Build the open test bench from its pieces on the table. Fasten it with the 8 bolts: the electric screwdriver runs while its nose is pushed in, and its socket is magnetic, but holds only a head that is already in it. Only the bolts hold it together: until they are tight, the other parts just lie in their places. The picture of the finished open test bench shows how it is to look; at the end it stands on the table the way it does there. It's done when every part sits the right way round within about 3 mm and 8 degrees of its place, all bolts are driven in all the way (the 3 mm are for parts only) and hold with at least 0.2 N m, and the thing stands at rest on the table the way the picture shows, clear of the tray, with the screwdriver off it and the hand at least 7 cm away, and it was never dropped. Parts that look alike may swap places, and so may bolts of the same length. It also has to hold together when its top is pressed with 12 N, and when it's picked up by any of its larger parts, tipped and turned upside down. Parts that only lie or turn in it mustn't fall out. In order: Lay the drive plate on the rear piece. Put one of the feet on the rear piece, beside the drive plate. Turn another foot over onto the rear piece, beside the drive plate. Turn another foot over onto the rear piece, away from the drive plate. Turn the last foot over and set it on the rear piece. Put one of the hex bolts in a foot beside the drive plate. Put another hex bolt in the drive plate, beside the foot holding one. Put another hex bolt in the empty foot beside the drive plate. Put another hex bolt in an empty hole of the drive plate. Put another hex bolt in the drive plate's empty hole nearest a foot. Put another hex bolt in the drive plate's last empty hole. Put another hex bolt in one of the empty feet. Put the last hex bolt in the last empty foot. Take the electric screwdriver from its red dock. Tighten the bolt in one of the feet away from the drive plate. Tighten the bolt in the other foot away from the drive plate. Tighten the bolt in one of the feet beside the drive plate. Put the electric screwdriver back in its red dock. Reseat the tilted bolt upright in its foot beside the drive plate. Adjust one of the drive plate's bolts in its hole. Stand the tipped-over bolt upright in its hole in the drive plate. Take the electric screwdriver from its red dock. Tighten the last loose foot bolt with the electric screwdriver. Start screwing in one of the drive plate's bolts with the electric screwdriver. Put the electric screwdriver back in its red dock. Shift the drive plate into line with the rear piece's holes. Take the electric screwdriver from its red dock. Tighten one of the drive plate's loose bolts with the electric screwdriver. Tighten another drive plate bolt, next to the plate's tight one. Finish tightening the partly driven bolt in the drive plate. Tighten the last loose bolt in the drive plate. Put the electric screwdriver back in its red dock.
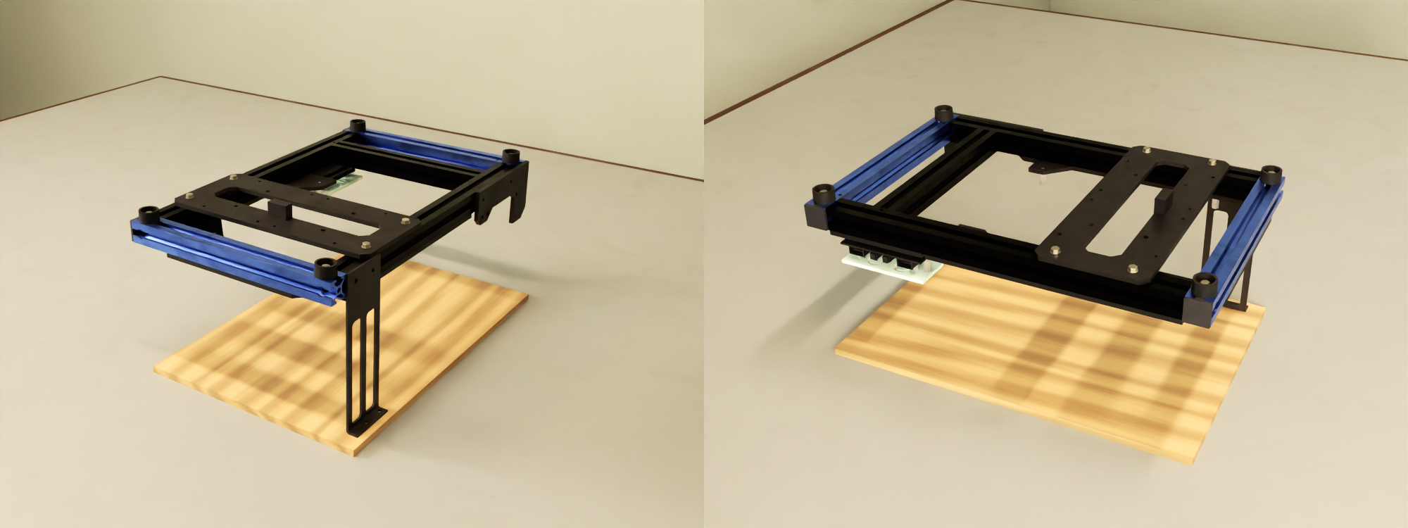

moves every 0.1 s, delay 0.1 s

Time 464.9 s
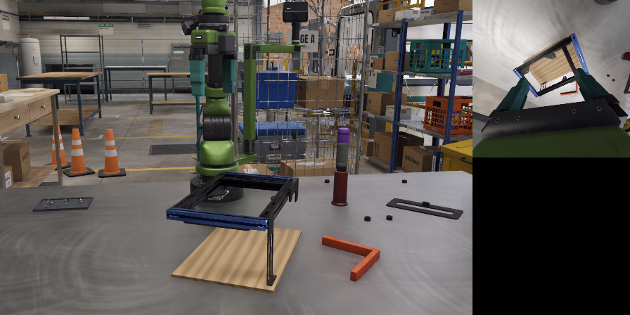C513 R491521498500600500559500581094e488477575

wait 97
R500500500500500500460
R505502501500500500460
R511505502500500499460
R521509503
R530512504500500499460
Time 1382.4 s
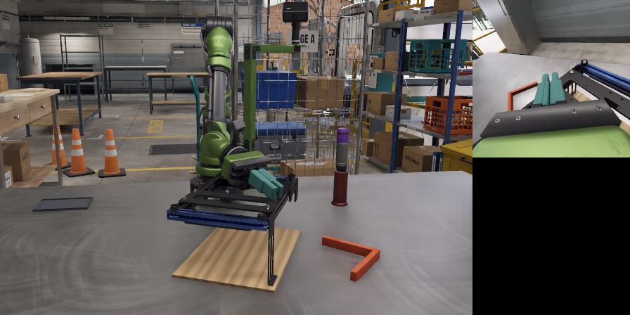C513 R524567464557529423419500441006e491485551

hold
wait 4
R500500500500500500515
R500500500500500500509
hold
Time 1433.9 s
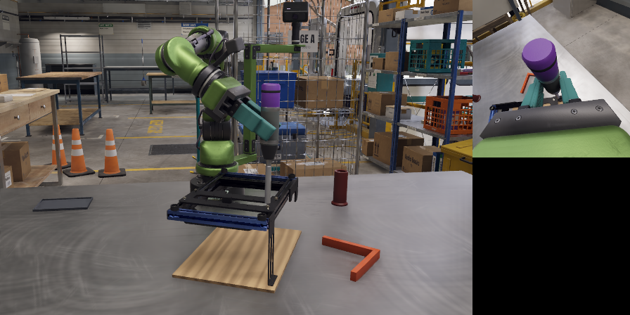C513 R520534449578558477471501404034e488494538

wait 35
R499500501
R498501502500500498500
R497501503501500497500
R496501505501500496500
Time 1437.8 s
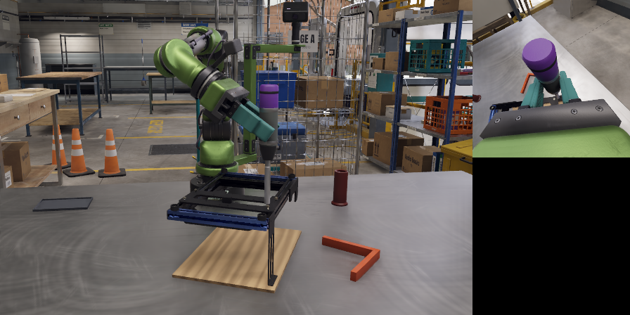C513 R519535449579557477471502404034e487494538

R497502505500500496500
R498502505500500497500
R498501504
R499500503
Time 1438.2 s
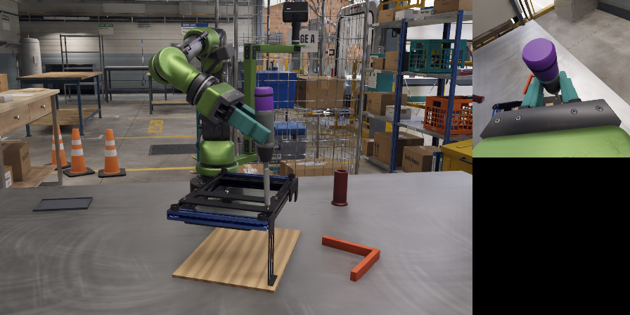C513 R518536451582553477471504404034e486493539

R500500502
hold
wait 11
R500499501
R501499501
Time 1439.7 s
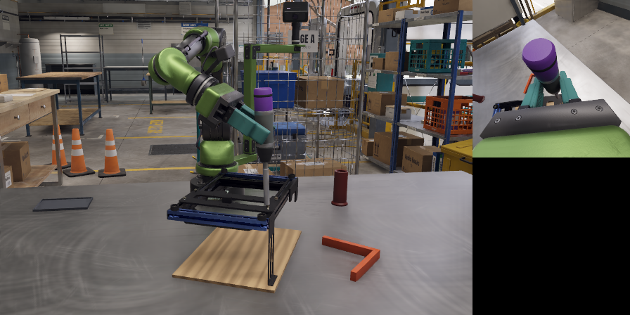C513 R518536452582553477471504404034e486493540

hold
hold
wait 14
R500501500
R500503501
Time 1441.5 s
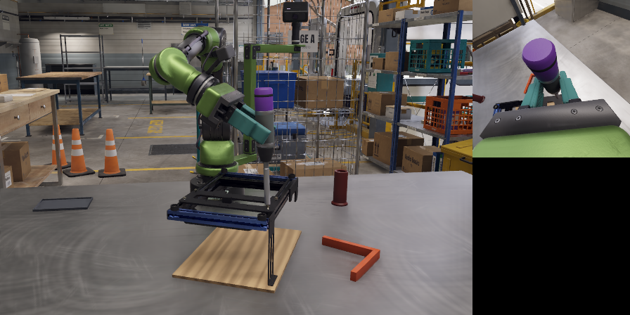C513 R518536452582553477471504404034e486492540

R500503501
R500502501
R500503501
R501503501
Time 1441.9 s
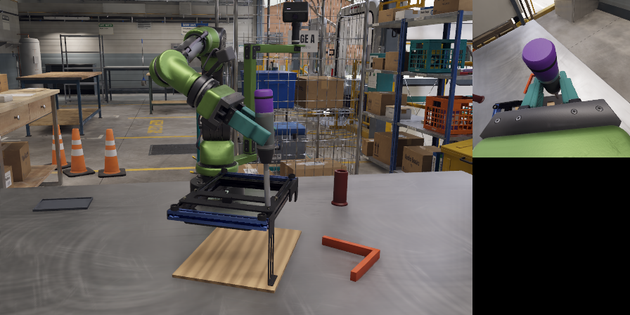C513 R518537452582553477471504404034e486492541

R502502501501500500500
R502502500
R502503500
hold
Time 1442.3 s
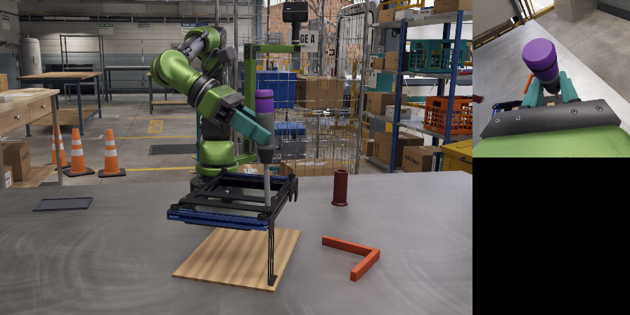C513 R519537452582553477471503404034e486492541

hold
hold
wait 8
R501504501
R501507501
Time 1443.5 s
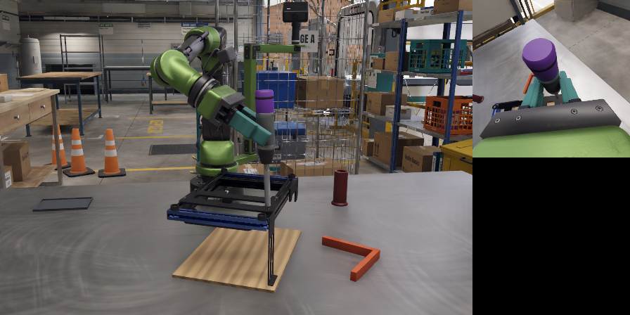C513 R519537452581553477471503404034e486492541

R502507501
R502507501
R501507501
R500508501
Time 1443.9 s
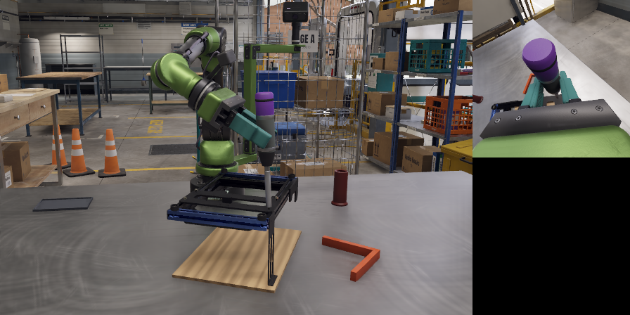C513 R519538453582552477471503404034e486492541

R500508501
R501508500
R501509500
hold
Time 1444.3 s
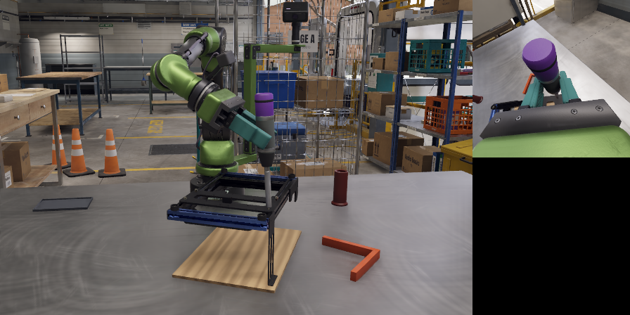C513 R519539453582552477471503404034e486492541

hold
hold
hold
hold
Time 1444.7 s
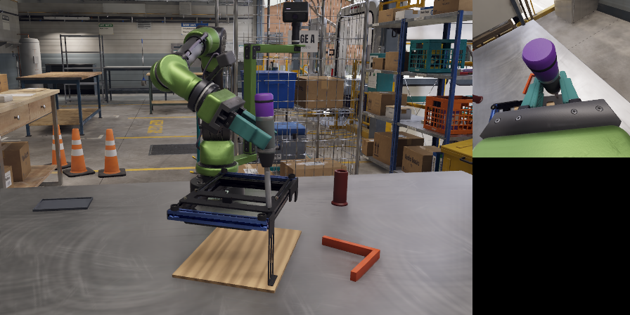C513 R519539453582552477471503404034e486492541

hold
hold
hold
hold
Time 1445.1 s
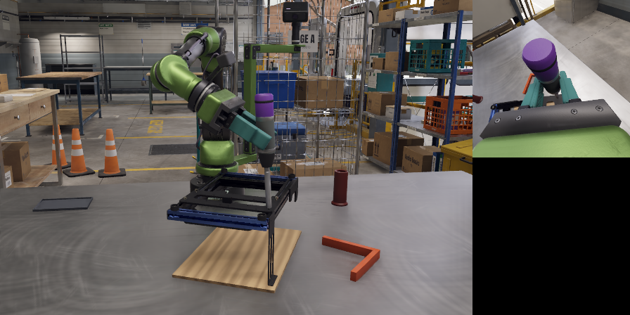C513 R519539453582552477471503404034e486492541

R501506501
R501504500
R501501500
R501499500
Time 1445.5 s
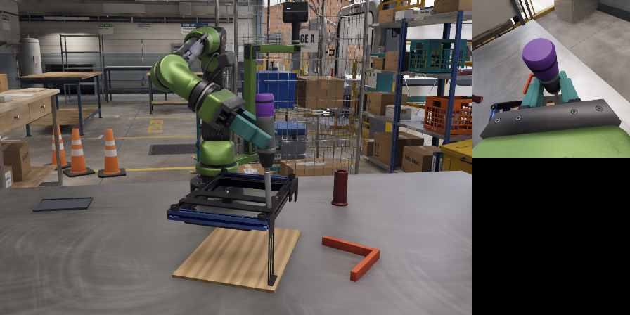C513 R519539452582552477471503404034e486492541

R501498500
R501498500
R500496500
R500493500
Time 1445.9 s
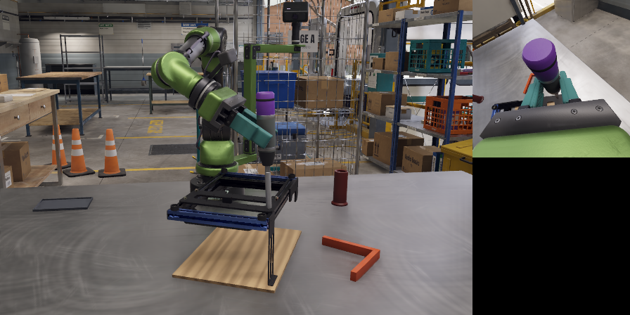C513 R519538452582553477471504404034e486492540

R500490501
R500490501
R500492501
hold
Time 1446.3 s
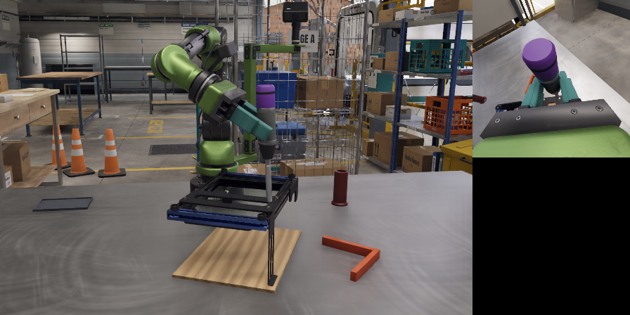C513 R519534453582553477471504404034e486492541

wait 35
R499499500
R498495500
R495491502500501500500
R486493508500503502500
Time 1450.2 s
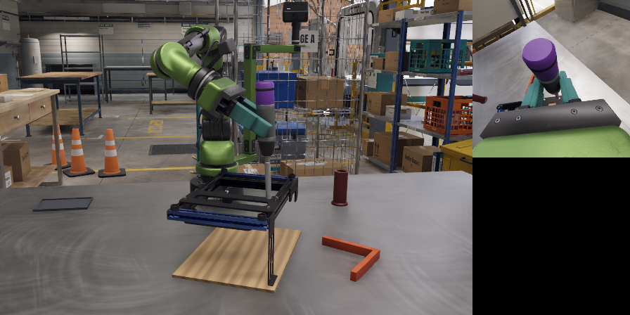C513 R519533453582553477471504404034e486492541

R476498514501504503500
R467501517501506504500e501489517
R462501519500507504500
R460501521500508502500
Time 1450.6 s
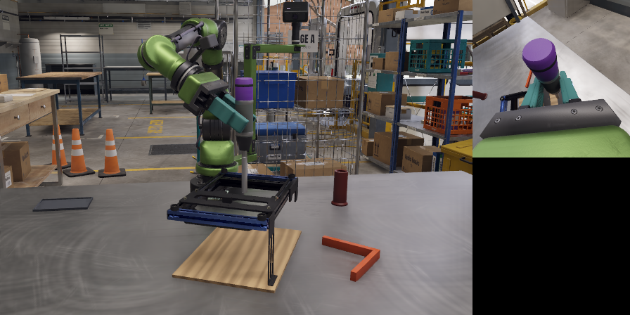C513 R507532459577557471463503407034e486487548

R459501521500508502500e498490519
R461500522500508501500
R465500523499509500500
R470500520499508499500e501494515
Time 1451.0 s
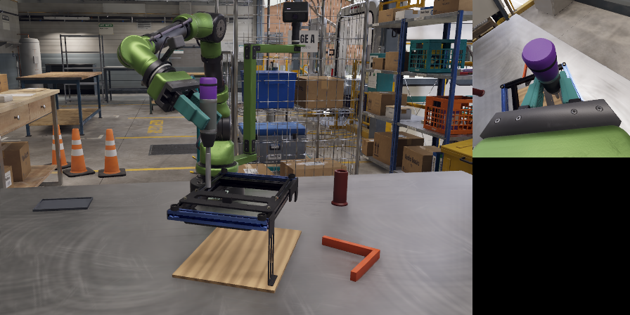C513 R489533469571558461451502413034e484483557

R478499514499505499500
R488501507
R493504503500501500500
R498504501500501500500
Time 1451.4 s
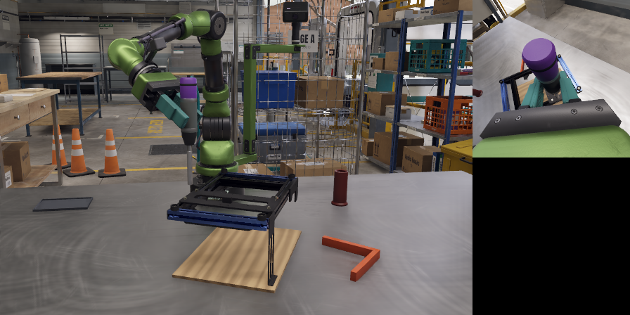C513 R481533474569557456445501416034e484481561

hold
hold
R500499500
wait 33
R501500502
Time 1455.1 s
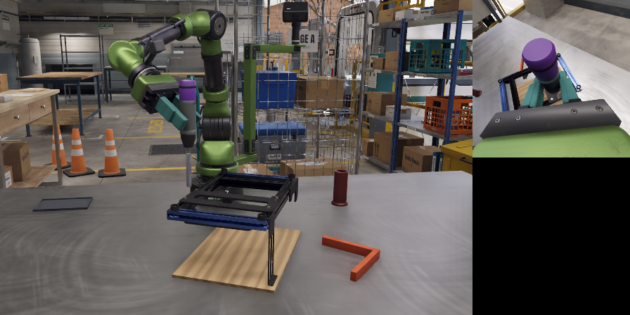C513 R480534474569557455445501417034e484481561

R502500504
R503500505
R504501505
R504501506
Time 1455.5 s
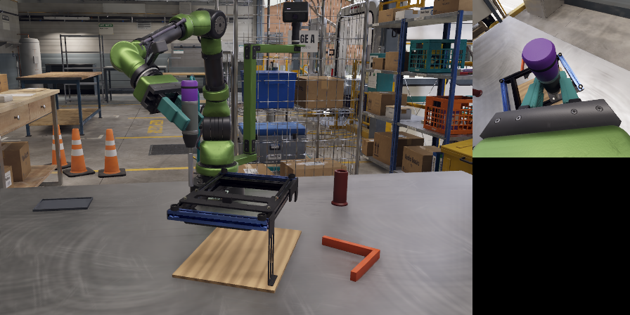C513 R482535476569557455445501417034e484480563

R504501506
R503501505
R503502504
R502500503
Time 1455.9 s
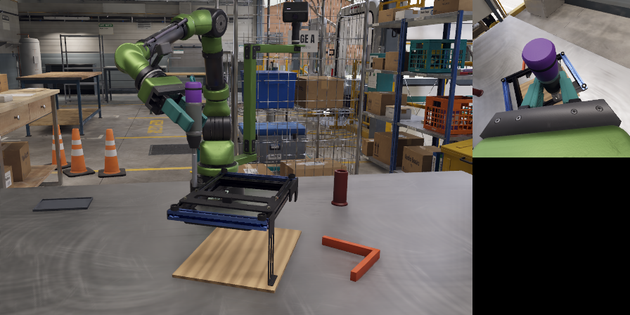C513 R483535478568557455444501417034e485479566

R501499502
hold
hold
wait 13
R500501500
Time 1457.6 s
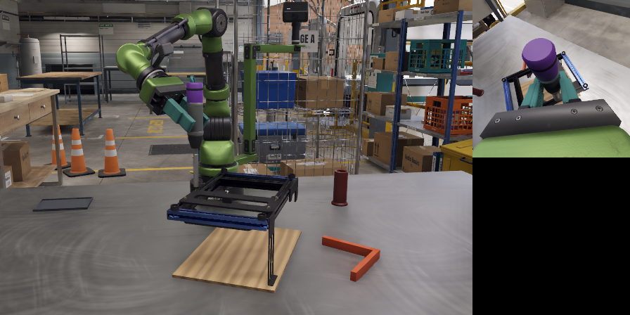C513 R484536479569557455445501417034e485479566

R499503501
R499505501
R500504501
R501502501
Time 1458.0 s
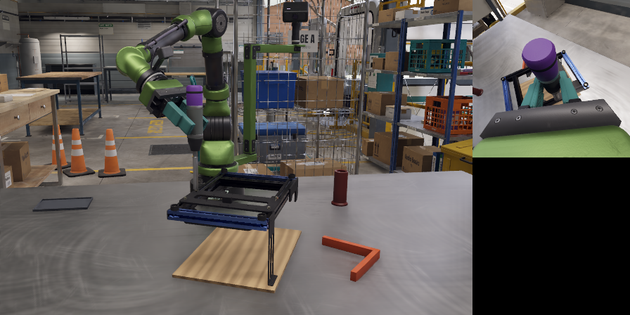C513 R483537479569557455445501417034e485479566

hold
hold
hold
hold
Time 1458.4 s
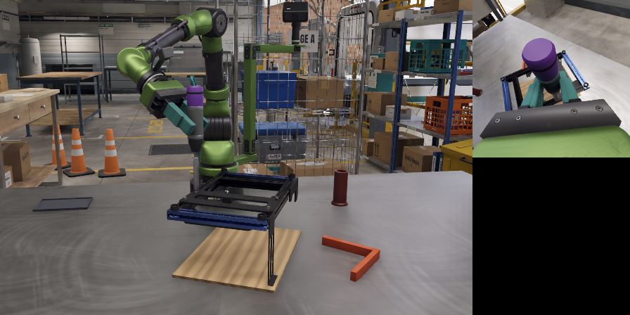C513 R484537479569557455445500417034e485479566

hold
hold
hold
hold
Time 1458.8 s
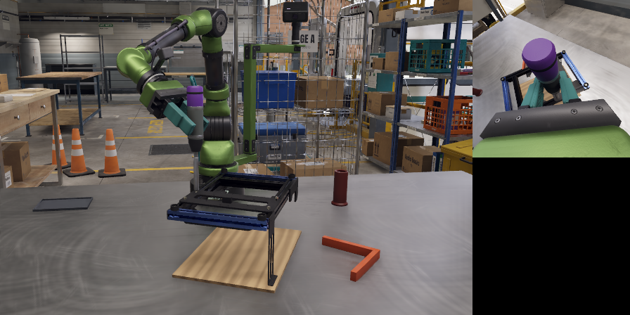C513 R484537479569557455445501417034e485479566

hold
hold
hold
hold
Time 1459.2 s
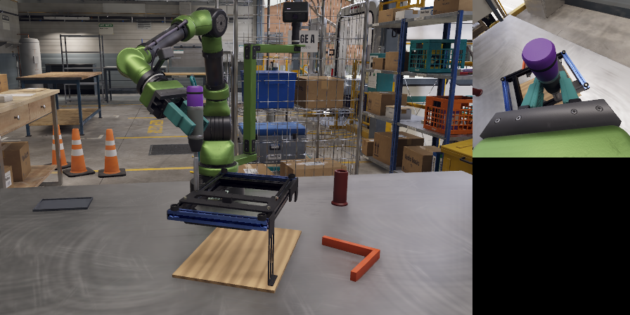C513 R484537479569557455445501417034e485479566

hold
hold
hold
R500501500
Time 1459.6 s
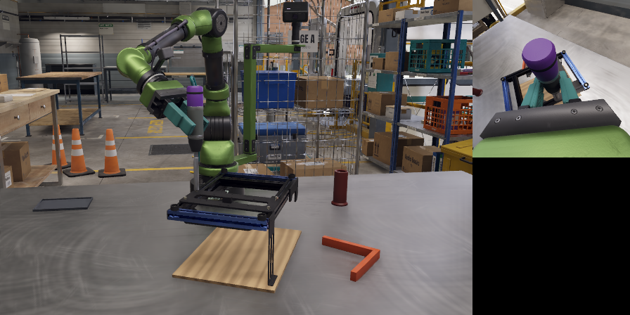C513 R484537479569557455445501417034e485479566

hold
R500502500
R500503500
R500503500
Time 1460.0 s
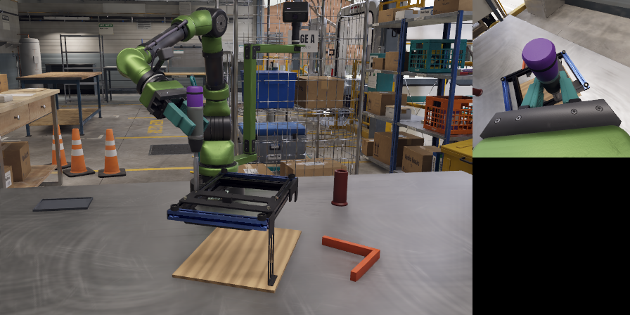C513 R484538479569557455445501417034e485479566

R500503500
R500504500
R500504501
R500505501
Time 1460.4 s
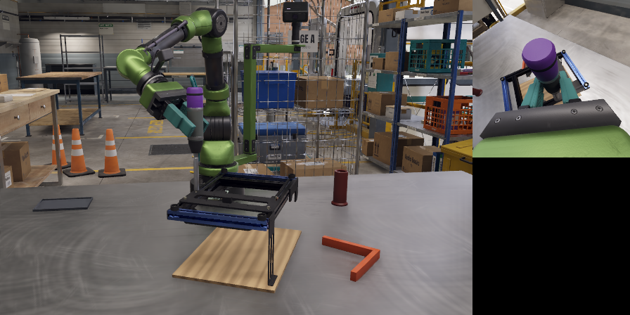C513 R484538479569557455444501417034e485479566

R500505500
R500505499
hold
R500505500
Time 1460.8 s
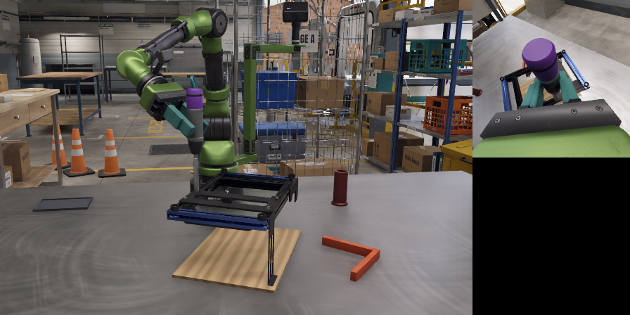C513 R484539479569556455444501417034e485479566

R500506500
R500507500
R500499500500500500500
hold
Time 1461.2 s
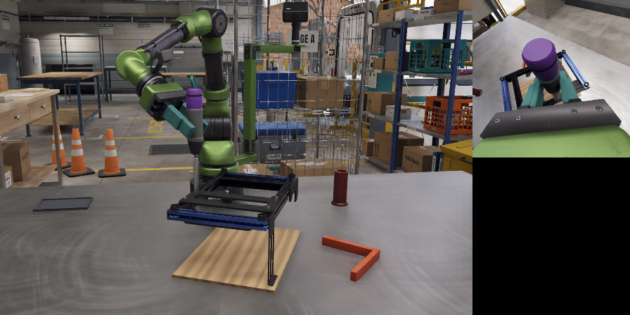C513 R483539479569556455445501417034e485479565

hold
hold
hold
hold
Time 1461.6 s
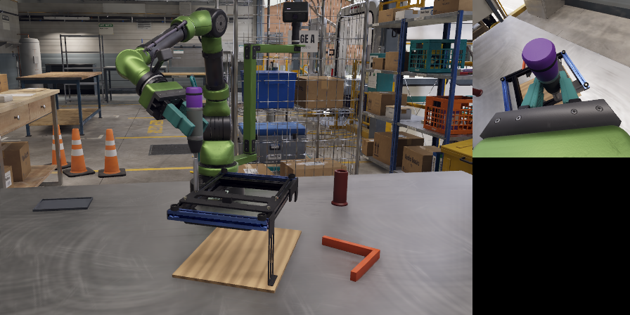C513 R483538479569556454444501417034e485479566

R500502500501500501500
hold
hold
R500501500
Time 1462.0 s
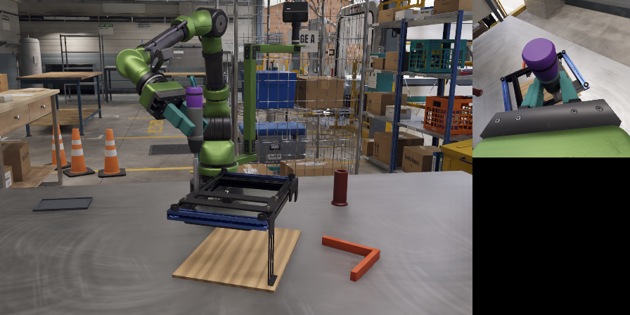C513 R483538479569556455444501417034e485479566

R500499500
R500497500
R500497501
R500497501
